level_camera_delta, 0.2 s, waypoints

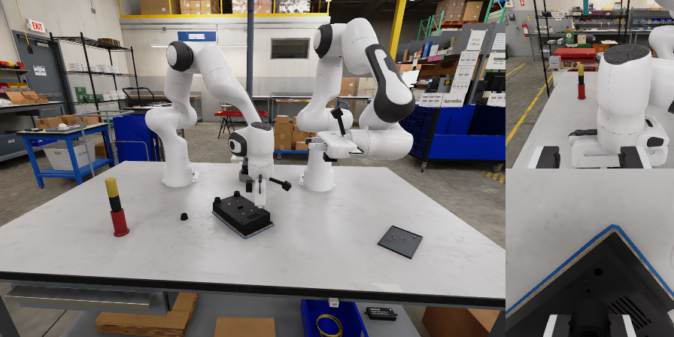R 31 404 762, 1 100 2, -6 2 -100, 25. L 178 167 691, -100 0 6, 6 0 100, 43. Camera 487, 0 34 94, 100 -1 0

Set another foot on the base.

R502511501500500499475 L500500500500500500500
